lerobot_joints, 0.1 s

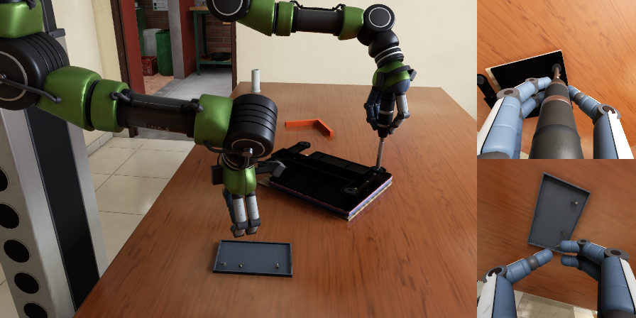R joints -6 -5 87 36 -99 66, 388 -125 81, 0 -1 -100, 50 -87 1, 10, tips 0 -14 130, 12 13 131, -12 13 131. L joints 6 30 56 36 -66 114, 681 227 171, -1 -1 -100, 64 -77 0, 19, tips 0 21 145, 12 -16 146, -12 -15 145. Torso joints 783. Base. Camera 512 -728 511, -18 89 -42, 98 19 -2
{"right_j1.pos": -5.9, "right_j2.pos": -4.5, "right_j3.pos": 86.9, "right_j4.pos": 36.2, "right_j5.pos": -98.8, "right_j6.pos": 66.4, "right_grip.pos": 8, "right_thumb_x.pos": 0.0, "right_thumb_y.pos": -14.1, "right_thumb_z.pos": 129.6, "right_index_x.pos": 11.5, "right_index_y.pos": 12.9, "right_index_z.pos": 130.6, "right_middle_x.pos": -11.5, "right_middle_y.pos": 12.6, "right_middle_z.pos": 131.1, "left_j1.pos": 6.4, "left_j2.pos": 29.9, "left_j3.pos": 55.8, "left_j4.pos": 36.5, "left_j5.pos": -65.9, "left_j6.pos": 114.4, "left_grip.pos": 15, "left_thumb_x.pos": 0.0, "left_thumb_y.pos": 20.8, "left_thumb_z.pos": 144.6, "left_index_x.pos": 11.5, "left_index_y.pos": -16.5, "left_index_z.pos": 145.9, "left_middle_x.pos": -11.5, "left_middle_y.pos": -14.8, "left_middle_z.pos": 145.3, "t1.pos": 783.0, "forward.pos": 0.0, "left.pos": 0.0, "turn_left.pos": 0.0}

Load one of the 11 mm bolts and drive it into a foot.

{"right_j1.pos": -5.9, "right_j2.pos": -4.5, "right_j3.pos": 86.9, "right_j4.pos": 36.2, "right_j5.pos": -98.9, "right_j6.pos": 66.4, "right_grip.pos": 8, "right_thumb_x.pos": 0.0, "right_thumb_y.pos": -14.1, "right_thumb_z.pos": 129.5, "right_index_x.pos": 11.5, "right_index_y.pos": 13.0, "right_index_z.pos": 130.5, "right_middle_x.pos": -11.5, "right_middle_y.pos": 12.7, "right_middle_z.pos": 131.0, "left_j1.pos": 6.5, "left_j2.pos": 29.9, "left_j3.pos": 55.9, "left_j4.pos": 36.6, "left_j5.pos": -66.0, "left_j6.pos": 114.4, "left_grip.pos": 4, "left_thumb_x.pos": 0.0, "left_thumb_y.pos": -11.1, "left_thumb_z.pos": 127.7, "left_index_x.pos": 11.5, "left_index_y.pos": 9.5, "left_index_z.pos": 133.9, "left_middle_x.pos": -11.5, "left_middle_y.pos": 7.1, "left_middle_z.pos": 135.3, "t1.pos": 783.1, "forward.pos": 0.0, "left.pos": 0.2, "turn_left.pos": 0.0}
